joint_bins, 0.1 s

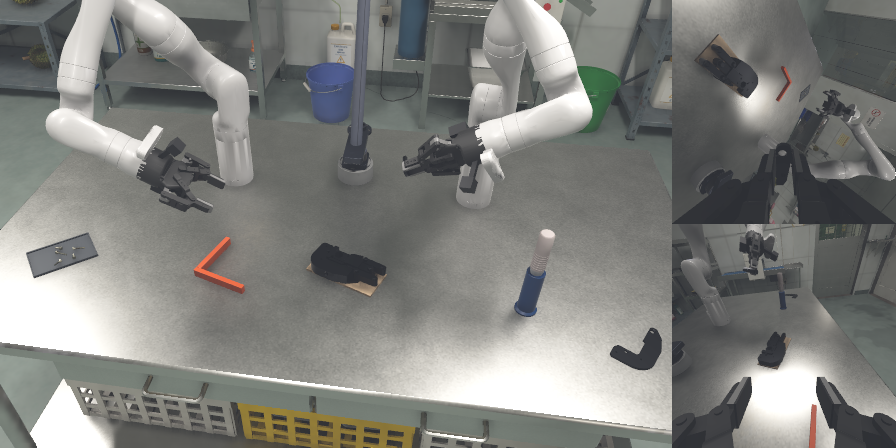R joints -41 38 -18 109 -47 75 137, 437 -255 228, 1 90 -44, 99 -5 -10, 68. L joints 12 20 40 125 -60 91 36, 359 167 290, -2 -88 -48, 42 -44 79, 16. Camera 1390 157 978, -76 -12 -64, -15 99 0

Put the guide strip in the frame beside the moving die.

124 140 124 129 123 131 140 203 132 136 119 130 112 127 140 1
